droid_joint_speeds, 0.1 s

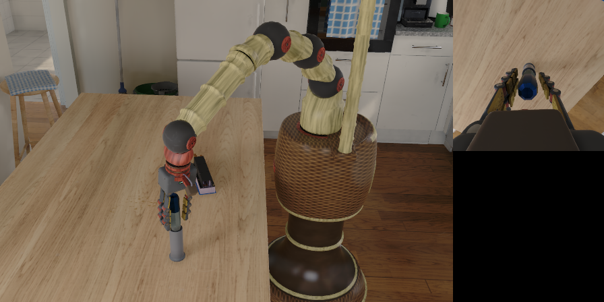R joints -53 48 11 59 -9 64 111, 516 589 149, 9 -11 -99, -80 -60 -1, 50. Torso joints 181. Base. Camera 332 1605 944, 4 -87 -49, -100 -5 1

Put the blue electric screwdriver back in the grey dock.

[0.00, 0.00, 0.00, 0.00, 0.00, 0.00, 0.00, 0.62, 0.000, 0.000, 0.000, 0.00]
